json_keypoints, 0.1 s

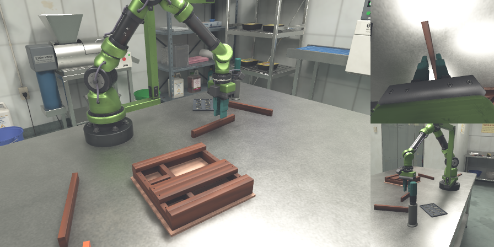R 200 361 54, 0 0 -100, 100 4 0, 22. Camera 847 -312 432, -72 56 -41, 62 78 -2
{"arm": {"points": [199.4, 361.5, 174.3, 179.1, 360.2, 54.3, 220.7, 361.8, 54.4]}}

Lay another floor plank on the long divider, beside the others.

{"arm": {"points": [199.0, 361.6, 159.6, 178.7, 360.3, 39.5, 220.2, 361.9, 39.7]}}
